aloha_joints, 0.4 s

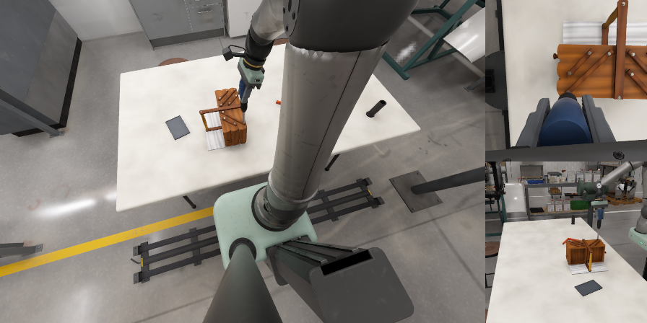R joints -7 9 -17 116 21 60 67, 447 2 333, -1 27 -96, 100 4 0, 34. Torso joints 565. Base. Camera -11 134 793, 39 -11 -91, -28 -96 0
[-0.126, 0.165, -0.294, 2.027, 0.366, 1.043, 1.164, 0.31, 0.565, 0.000, 0.000, 0.000]

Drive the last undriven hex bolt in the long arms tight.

[-0.130, 0.169, -0.294, 2.029, 0.357, 1.036, 1.170, 0.22, 0.565, 0.000, 0.000, 0.000]
